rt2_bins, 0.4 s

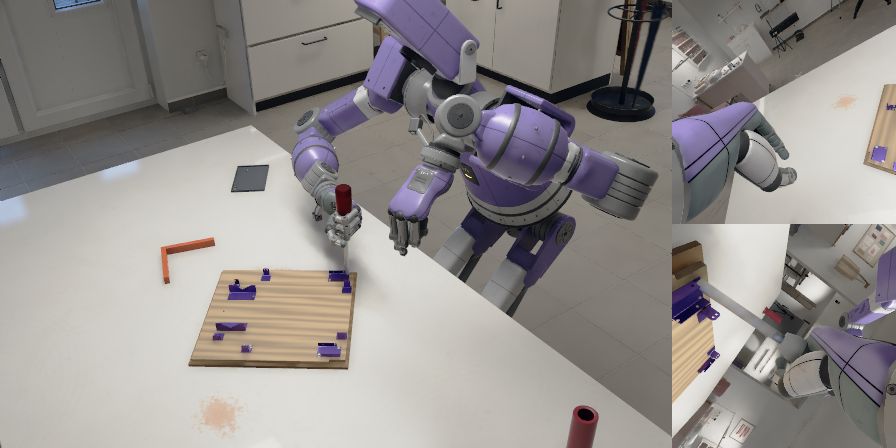R 442 30 153, 80 60 -3, -60 80 -3, 0, tips 35 64 102, 21 40 65, 5 40 64, -10 38 58. L 470 331 319, 0 0 -100, -97 -25 0, 5, tips 15 -32 124, 15 -62 125, 7 -44 74, -10 -41 66. Base. Camera 1052 1084 983, -43 -72 -55, -84 54 -6

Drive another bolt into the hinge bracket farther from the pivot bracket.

0 128 128 126 128 128 128 255 128 128 128 128 128 129 128 128 128 128 128 128 128 128 128 128 128 128 241 128 128 128 128 128 128 128 128 128 128 128 128 128 128 128
